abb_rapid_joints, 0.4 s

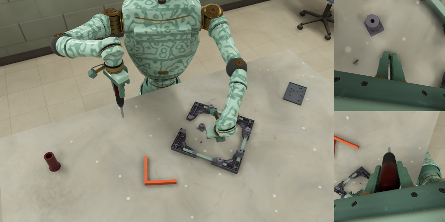R joints 114 39 -78 96 152 -137 -17, 521 -199 282, 0 0 -100, -80 -60 0, 32. L joints 88 18 -89 42 141 -125 73, 569 211 17, -45 -4 -89, -8 100 0, 6. Torso joints 229. Base. Camera 1340 -66 1086, -66 5 -75, 7 100 0
T_ROB_R: MoveAbsJ [113.5,39.4,-78.3,95.6,152.3,-136.9,-16.6], vmax, fine, tool0;
T_ROB_R: g_MoveTo 31.6;
T_ROB_L: MoveAbsJ [88.4,18.1,-89.4,42.3,141.0,-125.5,73.4], vmax, fine, tool0;
T_ROB_L: g_MoveTo 6.1;
Set_torso [229.1];
Set_base [0.0,0.0,0.0];

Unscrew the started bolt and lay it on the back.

T_ROB_R: MoveAbsJ [113.7,39.4,-78.4,95.6,152.5,-136.9,-16.6], vmax, fine, tool0;
T_ROB_R: g_MoveTo 0.0;
T_ROB_L: MoveAbsJ [88.4,18.2,-89.4,42.5,141.1,-125.5,73.5], vmax, fine, tool0;
T_ROB_L: g_MoveTo 20.1;
